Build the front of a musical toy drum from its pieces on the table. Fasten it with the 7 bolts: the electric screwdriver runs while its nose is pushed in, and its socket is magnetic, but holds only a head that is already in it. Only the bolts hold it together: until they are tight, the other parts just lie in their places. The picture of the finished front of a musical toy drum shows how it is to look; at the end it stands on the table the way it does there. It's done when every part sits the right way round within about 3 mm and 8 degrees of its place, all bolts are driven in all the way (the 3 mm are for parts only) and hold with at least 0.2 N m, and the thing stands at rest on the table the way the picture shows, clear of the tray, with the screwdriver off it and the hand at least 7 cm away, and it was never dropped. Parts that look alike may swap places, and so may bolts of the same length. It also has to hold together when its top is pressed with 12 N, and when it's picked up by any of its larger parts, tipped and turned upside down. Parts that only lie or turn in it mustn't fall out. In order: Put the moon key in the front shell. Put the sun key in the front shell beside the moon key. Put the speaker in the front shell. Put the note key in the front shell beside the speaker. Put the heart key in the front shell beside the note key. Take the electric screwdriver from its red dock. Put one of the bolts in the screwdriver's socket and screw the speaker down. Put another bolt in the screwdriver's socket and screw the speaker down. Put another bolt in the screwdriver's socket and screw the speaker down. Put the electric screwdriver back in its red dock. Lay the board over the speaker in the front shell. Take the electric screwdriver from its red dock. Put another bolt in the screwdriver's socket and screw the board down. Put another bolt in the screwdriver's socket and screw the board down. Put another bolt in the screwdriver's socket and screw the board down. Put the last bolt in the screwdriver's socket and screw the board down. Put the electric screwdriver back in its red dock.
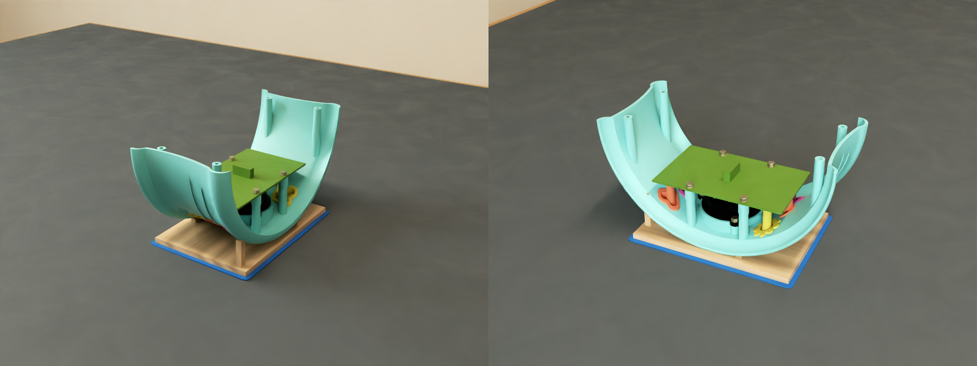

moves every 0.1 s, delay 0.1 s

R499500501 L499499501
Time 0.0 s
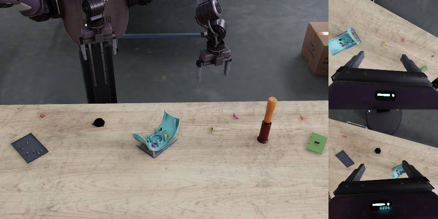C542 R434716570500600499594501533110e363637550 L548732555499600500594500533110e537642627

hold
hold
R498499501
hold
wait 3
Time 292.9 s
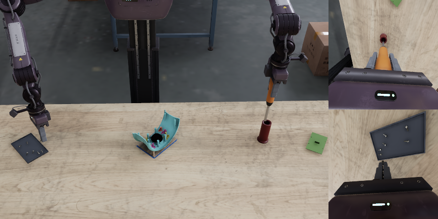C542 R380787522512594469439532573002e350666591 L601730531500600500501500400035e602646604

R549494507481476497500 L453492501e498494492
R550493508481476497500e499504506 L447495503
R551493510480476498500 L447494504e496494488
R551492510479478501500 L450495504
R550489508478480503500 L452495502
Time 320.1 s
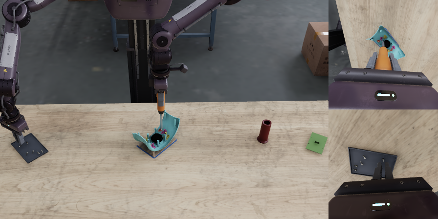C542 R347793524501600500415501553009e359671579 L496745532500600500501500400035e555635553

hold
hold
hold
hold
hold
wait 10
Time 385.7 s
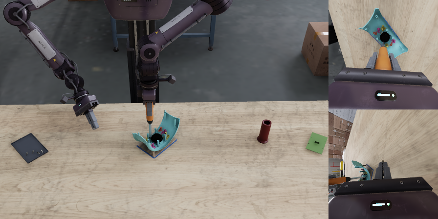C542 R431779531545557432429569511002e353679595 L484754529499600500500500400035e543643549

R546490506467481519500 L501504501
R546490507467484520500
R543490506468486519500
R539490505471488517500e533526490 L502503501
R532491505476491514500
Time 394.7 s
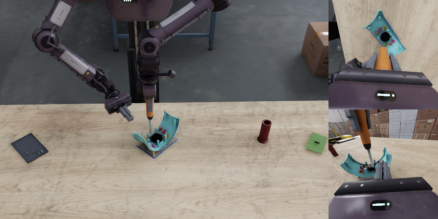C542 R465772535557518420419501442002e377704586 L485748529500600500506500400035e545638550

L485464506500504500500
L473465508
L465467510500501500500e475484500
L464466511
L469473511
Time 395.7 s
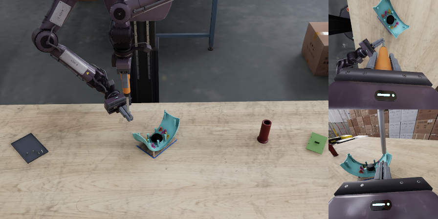C542 R465772535557518420419501442002e377704586 L462726536500600500501500400035e530628551

L501499502
hold
hold
hold
hold
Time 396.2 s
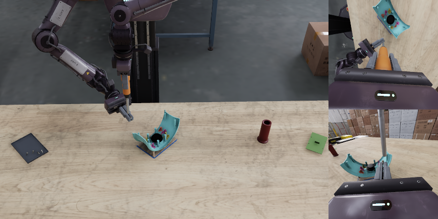C542 R465772535557518420419501442002e377704586 L462726536499600500500500400035e530629550

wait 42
L502499501
L503501501
L505504501
L507506501
L507507500
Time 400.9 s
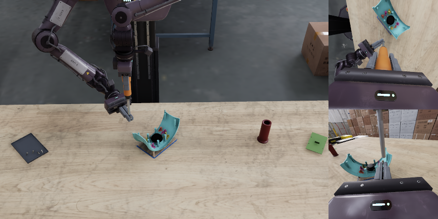C542 R465772535557518420419501442002e377704586 L464728536499600500500500400035e531630550

L505505500
L502502500
L500501501
L500501501
L501501500
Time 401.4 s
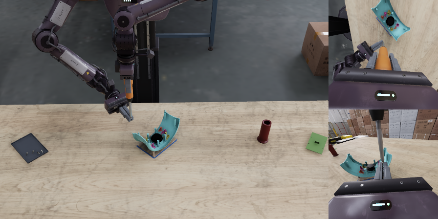C542 R465771535557518420419501442002e377704586 L465731535499600500501500400035e532631550

R501499501
L502500502
L502500503
L500500504
L499500504500502500500
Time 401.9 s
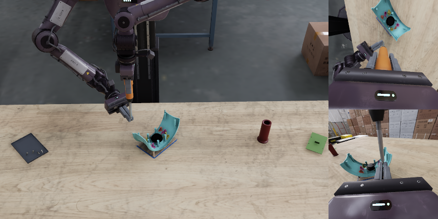C542 R465772535557518420419501442002e377704586 L465731535499600500501500400035e532631550

L498500502500507500500e494496501
L499500501500514500500
L501499500500523501500
L502499500500530501500
L503499501500534501500
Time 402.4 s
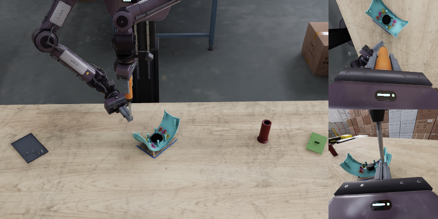C542 R465772535557518420419501442001e377704586 L464731535500600500467500406035e530628551

L502499502500536501500e495490503
L501499502500536500500
L500499502500536500500
L500499502500534500500
L501499501501526500500e493492504
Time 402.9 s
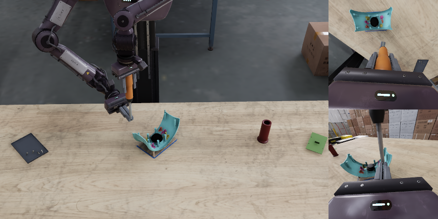C542 R465771535557518420419501442001e377704586 L464731536500600500419500442035e528624552

L501499500501506500500
L502499500500487501500
L502499501500473500500
L502499502500466500500
L502499502500464500500
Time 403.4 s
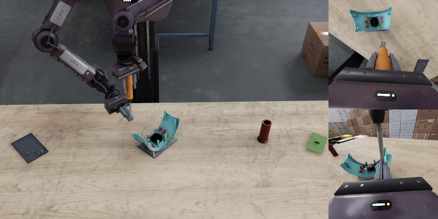C542 R465771535557518420419501442001e377704586 L464731535500600501432500427035e528625552

L502499502500463500500e505510496
L501499502500463500500
L500499502500466500500
L501500501500473500500
L501500501500482500500
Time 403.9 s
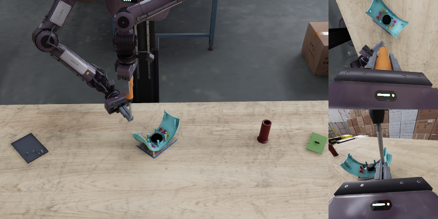C542 R465772535557518420419501442001e377704586 L465732535499600500485500401035e531630550

L501500501500493500500
L501500501500501500500
hold
hold
hold
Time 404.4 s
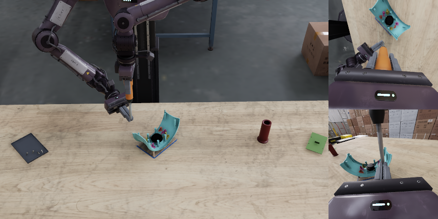C542 R465772535557518420419501442001e377704586 L465732535500600500493500400035e531631550

hold
hold
hold
hold
hold
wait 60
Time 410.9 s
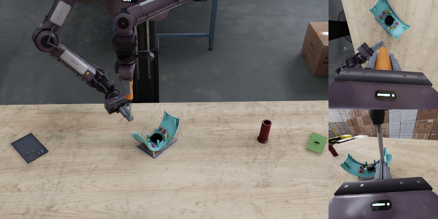C542 R465772535557518420419501442001e377704586 L465732535500600500493500400035e531631550

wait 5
R501499501500500500514
R501499501500500500511
hold
hold
hold
hold
L501496502
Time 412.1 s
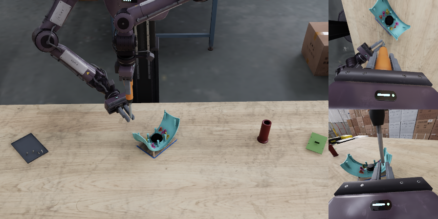C542 R465771535557518420419501442012e377704586 L465732535499600500493500400035e531631550

L501490502
R500499503 L506488499e504491503
R497498507 L517493493500499500500
R491498510501500501505e489496506 L528501488500498500500
R484498513505500504500 L538509485500497500500
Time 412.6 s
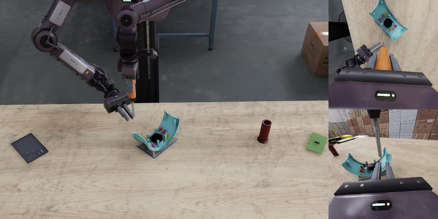C542 R463771537557519420419501442012e375703587 L471730532500600500495500400035e537629551

R476499512511500509509e468474506 L543513482500497500500
R469501504521500515500e457456506 L543516480500497500500
R465501499527499519515 L538516482500497500500
R465501498526499519500 L527516488
R465502499525500518505 L518516493499499500500
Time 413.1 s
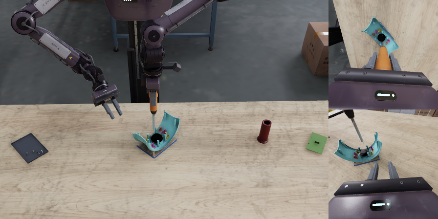C542 R446772539547561436419501442028e355681590 L491739522499600501500501400035e550633552

R467501499524500517500e487459493 L510513497499499500500
R469500499523500516500 L505509500
R469500499522500516504 L501506500
R468499499523500517500 L500503500
R468498498525500518500e518487465
